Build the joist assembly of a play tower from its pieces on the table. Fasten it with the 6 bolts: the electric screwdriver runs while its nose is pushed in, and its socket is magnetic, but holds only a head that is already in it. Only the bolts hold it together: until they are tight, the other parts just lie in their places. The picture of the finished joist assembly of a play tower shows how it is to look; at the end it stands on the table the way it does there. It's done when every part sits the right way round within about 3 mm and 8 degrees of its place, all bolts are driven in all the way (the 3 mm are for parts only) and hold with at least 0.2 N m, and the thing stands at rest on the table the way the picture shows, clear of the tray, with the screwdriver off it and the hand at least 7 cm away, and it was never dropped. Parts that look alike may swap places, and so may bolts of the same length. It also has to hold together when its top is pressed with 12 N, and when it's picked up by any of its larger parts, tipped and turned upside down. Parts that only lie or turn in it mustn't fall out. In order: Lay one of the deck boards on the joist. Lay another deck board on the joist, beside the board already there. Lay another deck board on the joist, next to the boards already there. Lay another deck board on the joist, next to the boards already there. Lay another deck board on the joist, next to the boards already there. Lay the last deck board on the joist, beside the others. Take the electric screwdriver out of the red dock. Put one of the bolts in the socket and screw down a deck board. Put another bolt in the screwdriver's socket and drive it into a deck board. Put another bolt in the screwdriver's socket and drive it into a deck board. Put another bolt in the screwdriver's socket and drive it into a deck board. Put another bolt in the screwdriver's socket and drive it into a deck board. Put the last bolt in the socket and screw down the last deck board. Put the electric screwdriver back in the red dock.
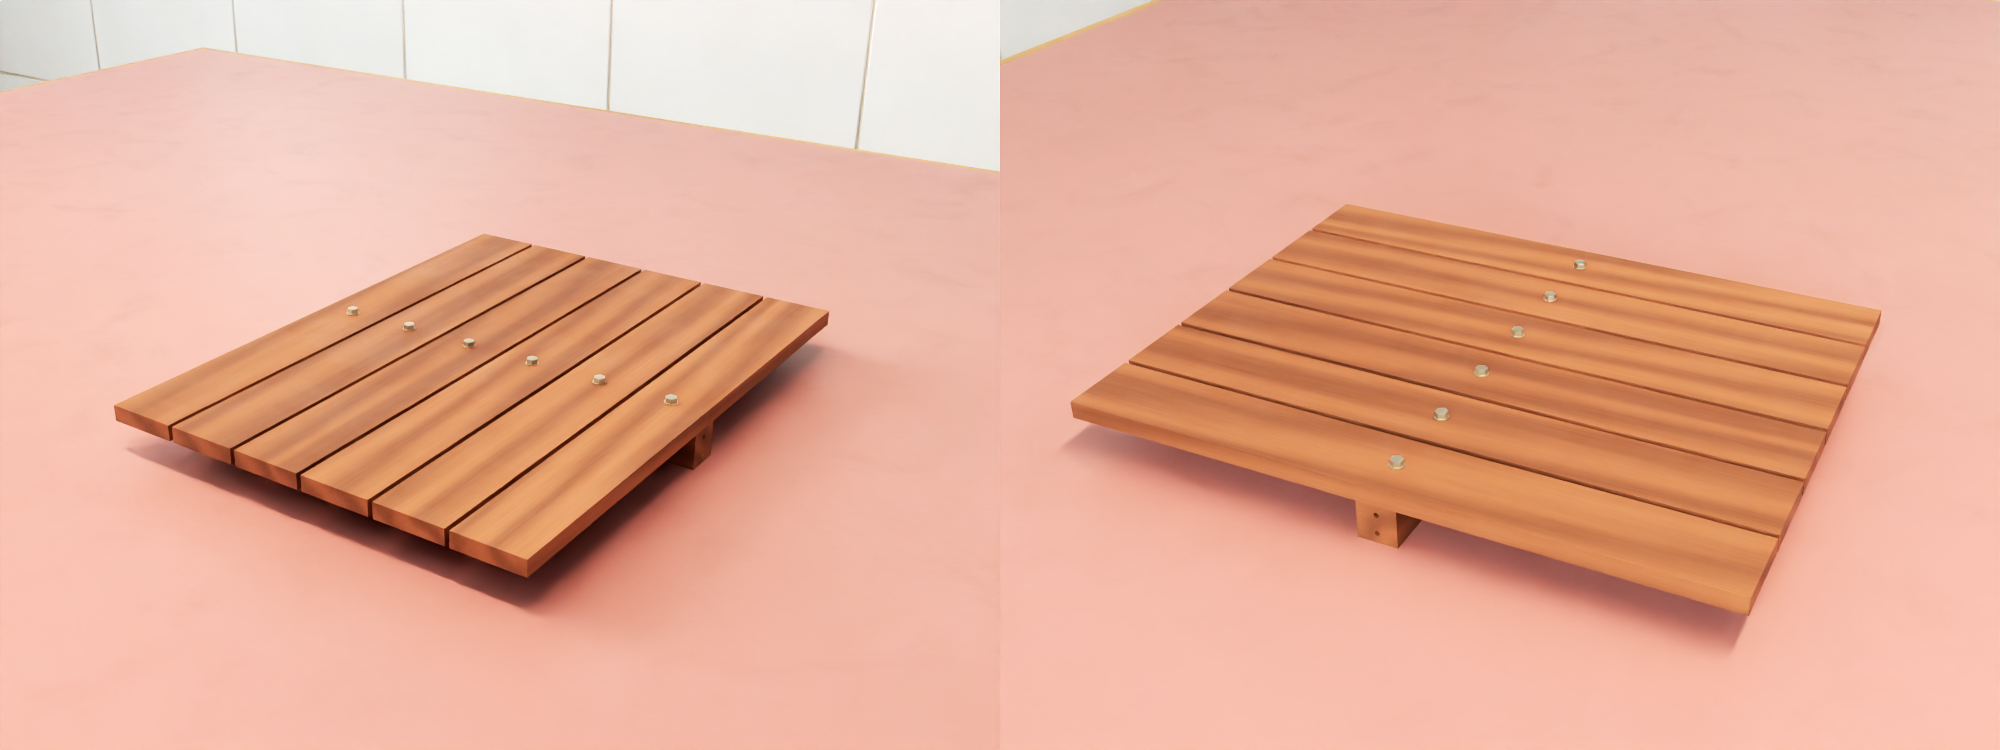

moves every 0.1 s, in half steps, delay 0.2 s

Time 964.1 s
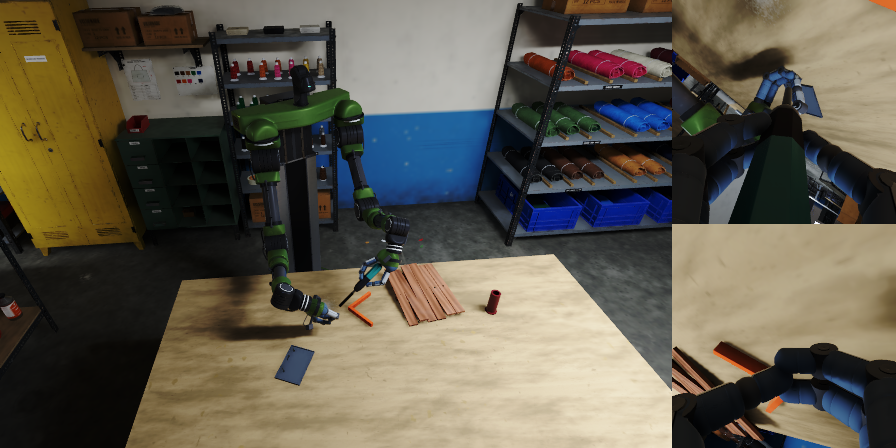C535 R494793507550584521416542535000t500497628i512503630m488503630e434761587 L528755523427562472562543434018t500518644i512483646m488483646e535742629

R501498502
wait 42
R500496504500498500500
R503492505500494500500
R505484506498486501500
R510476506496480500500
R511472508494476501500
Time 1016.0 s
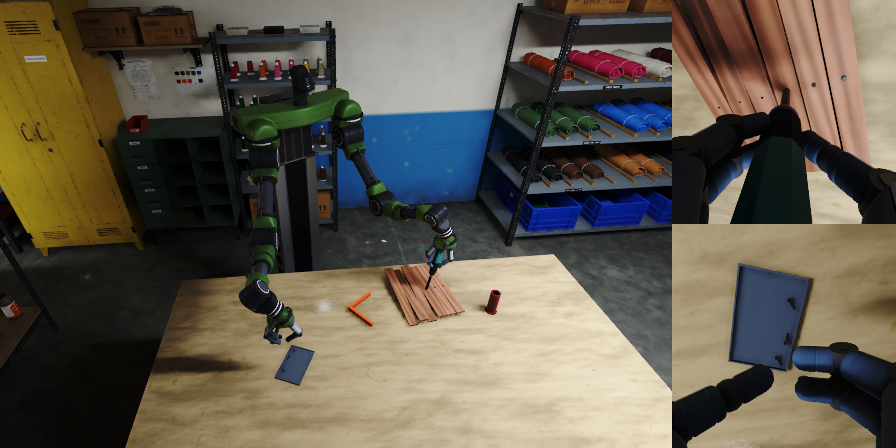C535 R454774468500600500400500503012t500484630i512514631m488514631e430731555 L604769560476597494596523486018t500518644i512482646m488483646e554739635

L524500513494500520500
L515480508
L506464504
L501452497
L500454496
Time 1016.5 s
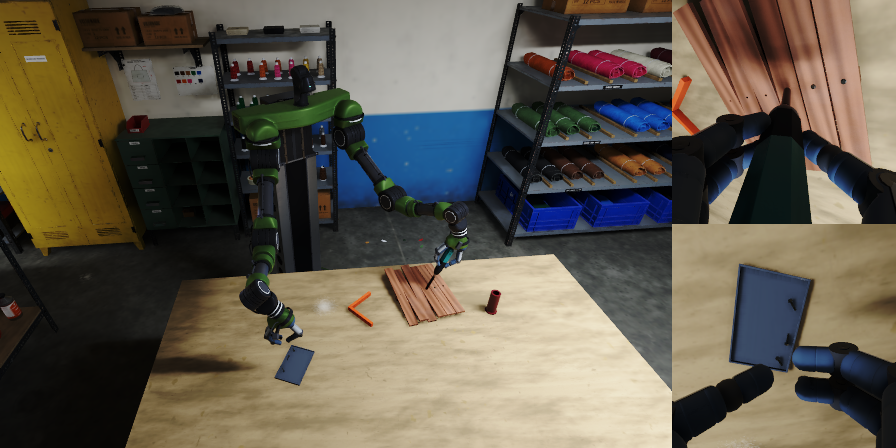C535 R454775468500600500400500503012t500484630i512514631m488514631e430731555 L611768562458590490590540484018t500518644i512482646m488482646e565733636

L498470496
hold
hold
hold
hold
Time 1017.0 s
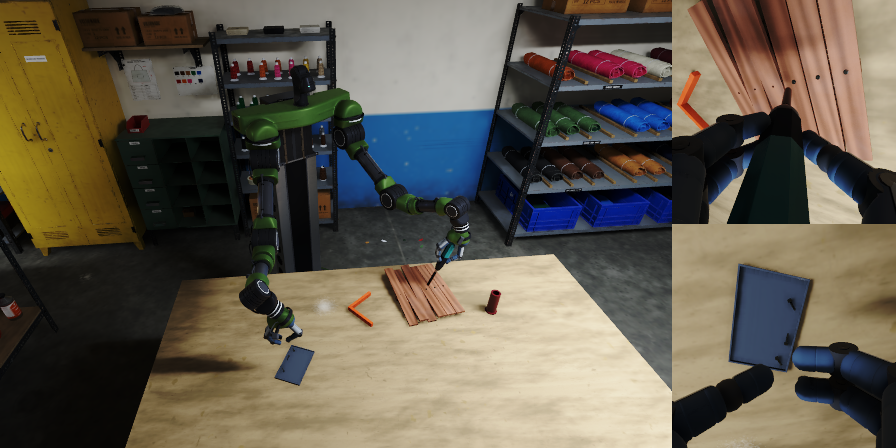C535 R454774468500600500400500503012t500484630i512514631m488514631e430731555 L611762560459590489591539484018t500518644i512482646m488482646e566730634

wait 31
Lm500520492
hold
hold
hold
hold
hold
hold
hold
hold
hold
hold
hold
hold
hold
hold
hold
hold
hold
hold
hold
hold
Li500521491
hold
hold
hold
hold
hold
hold
hold
hold
hold
hold
hold
hold
hold
hold
hold
hold
hold
hold
hold
hold
Lt500477489
hold
hold
hold
hold
hold
hold
R497498504 L501496511500498500500
R487502506497502499500 L505494529496496497500
R477508507496504500500 L511492550493492495500
R460518510494504501500 L517488576487486491500
R450526511494506501500 L520486597485482487500
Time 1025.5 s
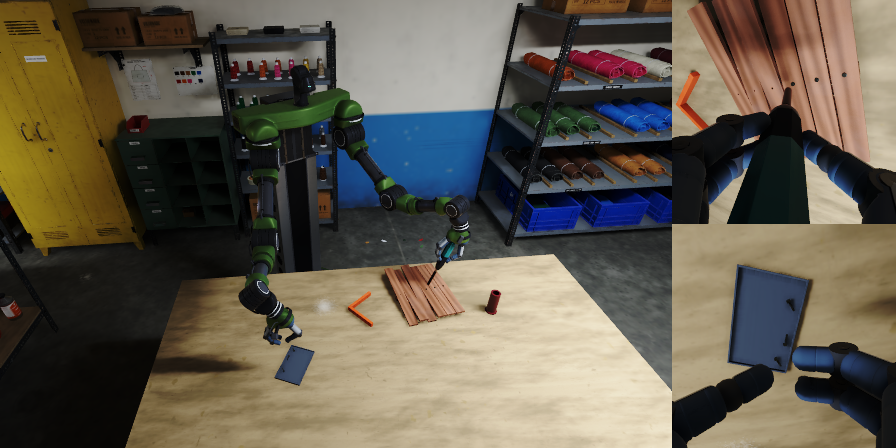C535 R453775468500600499400500504012t500484630i512514631m488514631e430732555 L612762562460591488591538485018t500518644i512482646m488483646e565731635

R441530511493508499500 L521488605482482486500
R438532510493508499500 L521490605482482486500
R435534509496508500500 L521492601483482488500
R434534510498508501500 L521490601485482487500
R429536509501510502500 L523488604482482486500
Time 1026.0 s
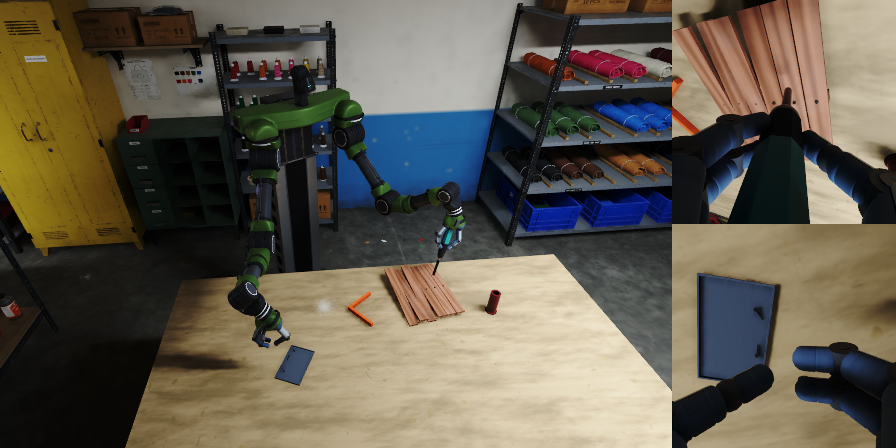C535 R442781470501600494400501509012t500484630i512514631m488514631e425738560 L616760582471592472596528493018t500518644i512482646m488483646e562747650

R426536509503510501500 L523486609481480484500
R428536508503510501500 L521488610482480486500
R434534505504508500500 L518490607484482485500
R441530506506508499500 L519492604485482487500
R446524504506508499500 L520492597485484487500
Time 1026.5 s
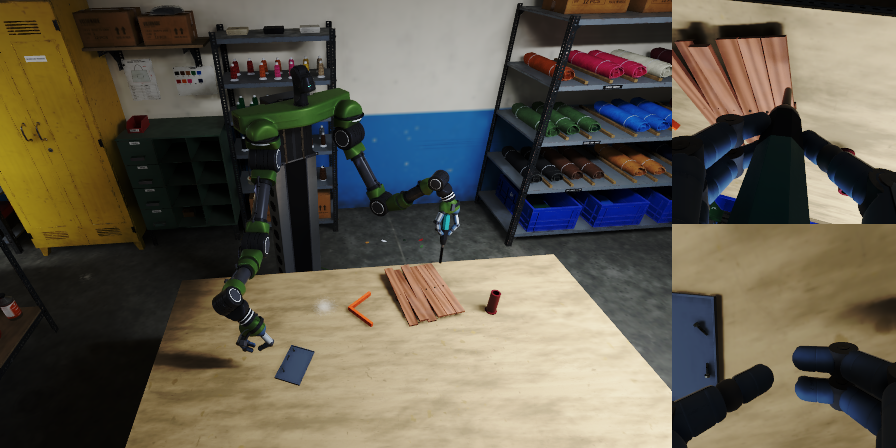C535 R426789471500600495401500516012t500484630i512514631m488514631e418741562 L622758604486589457598517505018t500518644i512482646m488483646e557758665

R460518504504506500500 L519490582486486489500
R471514505504504500500 L515492559489490492500
L507494534
hold
hold
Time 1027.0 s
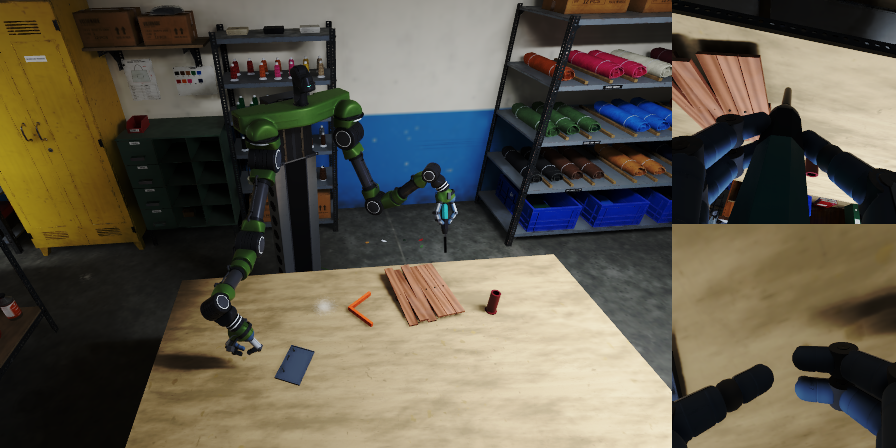C535 R417794472500600500402500520012t500484630i512514631m488514631e413739561 L626756621499585447599510514018t500518644i512482646m488483646e552765678

hold
hold
hold
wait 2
B500500508
B500500525
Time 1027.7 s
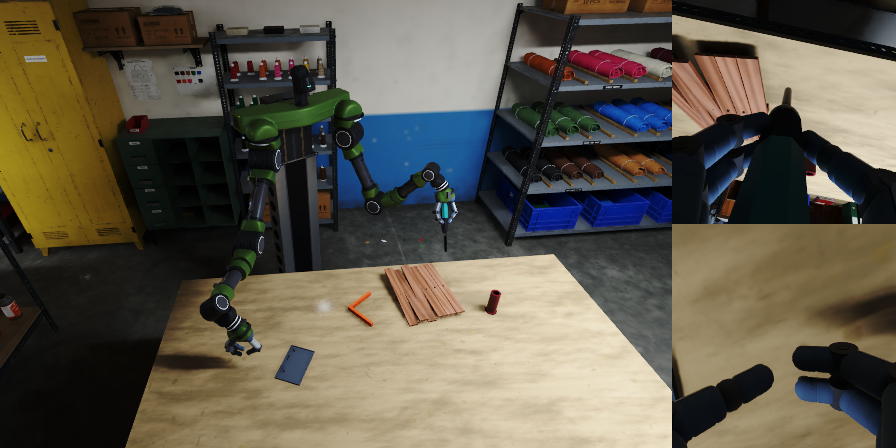C535 R417795472500600500402500520012t500484630i512514631m488514631e413739561 L626757622499585447599510514018t500518644i512482646m488483646e551765678

Lm500520491 B500500542
L503498505 B500500551
B500500549
B500500538
B500500519
